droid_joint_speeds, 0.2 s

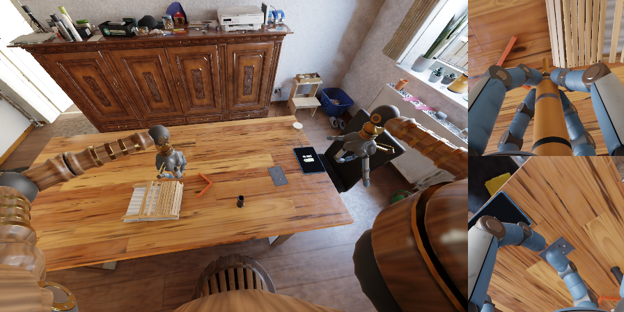R joints 93 77 -95 104 76 -87 -83, 517 -632 317, 1 -1 -100, -9 100 -1, 9, tips 0 -15 163, 146 0 158, 0 14 163, -146 0 158. L joints 52 74 -104 107 70 -84 1, 616 227 236, -2 3 -100, -53 85 4, 23, tips 0 22 179, 20 0 178, 0 -21 179, -23 0 179. Torso joints 512. Base. Camera 111 -13 989, 61 -9 -79, -14 -99 0

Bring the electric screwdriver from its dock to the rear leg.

[0.00, -0.01, -0.01, -0.01, -0.01, 0.01, -0.01, 0.95, 0.000, 0.000, 0.000, 0.000, 0.000, 0.000, 0.000, 0.000, 0.000, 0.000, 0.000, 0.000, 0.24, -0.01, 0.00, -0.27, 0.02, 0.07, -0.28, 0.96, 0.000, 0.000, 0.000, 0.000, 0.000, 0.000, 0.000, 0.000, 0.000, 0.000, 0.000, 0.000, 0.008, 0.000, 0.000, 0.00]
